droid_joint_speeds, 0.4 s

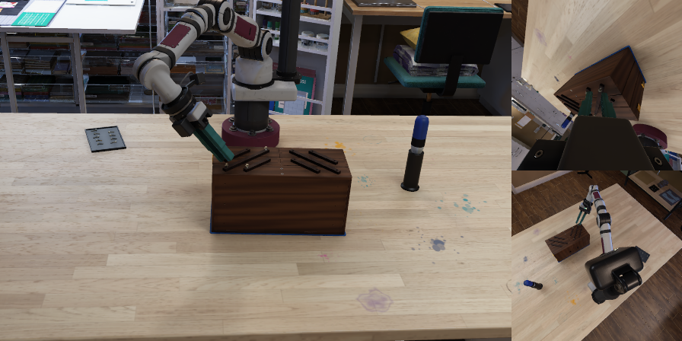R joints 27 56 50 -8 118 -29, 468 -100 189, -6 61 -79, -66 -62 -42, 16. Camera 1669 -161 808, -87 9 -48, 8 100 4

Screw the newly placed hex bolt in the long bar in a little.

[-0.28, -0.28, 0.28, -0.31, -0.53, -0.41, 0.80]
